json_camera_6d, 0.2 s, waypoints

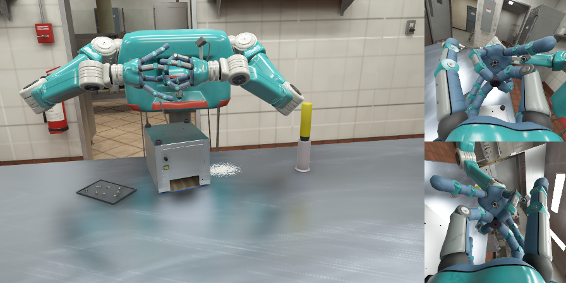R -124 -197 978, 99 -7 11, 10 -18 -98, 14, tips 0 -14 111, 81 0 120, 0 13 111, -77 0 121. L -137 -196 977, -99 6 -12, -8 -98 18, 14, tips 0 14 111, 78 0 121, 0 -13 111, -86 0 117. Base. Camera 1229, -2 -94 -33
{"right": {"position": [-0.124, -0.197, 0.978], "rotation": [-0.086, -0.982, 0.170, 0.101, -0.179, -0.979], "gripper": 0.014, "thumb": [0.000, -0.014, 0.111], "index": [0.081, 0.000, 0.120], "middle": [0.000, 0.013, 0.111], "ring": [-0.077, 0.000, 0.121]}, "left": {"position": [-0.137, -0.196, 0.977], "rotation": [0.102, -0.186, -0.977, -0.079, -0.981, 0.179], "gripper": 0.014, "thumb": [0.000, 0.014, 0.111], "index": [0.078, 0.000, 0.121], "middle": [0.000, -0.013, 0.111], "ring": [-0.086, 0.000, 0.117]}, "base": [0.000, 0.000, 0.000]}

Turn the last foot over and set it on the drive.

{"right": {"position": [-0.124, -0.197, 0.978], "rotation": [-0.085, -0.982, 0.169, 0.101, -0.178, -0.979], "gripper": 0.000, "thumb": [0.000, -0.010, 0.109], "index": [0.085, 0.000, 0.117], "middle": [0.000, 0.008, 0.107], "ring": [-0.078, 0.000, 0.121]}, "left": {"position": [-0.137, -0.196, 0.977], "rotation": [0.102, -0.186, -0.977, -0.079, -0.981, 0.179], "gripper": 0.000, "thumb": [0.000, 0.010, 0.109], "index": [0.077, 0.000, 0.122], "middle": [0.000, -0.008, 0.108], "ring": [-0.086, 0.000, 0.117]}, "base": [0.000, 0.000, 0.000]}
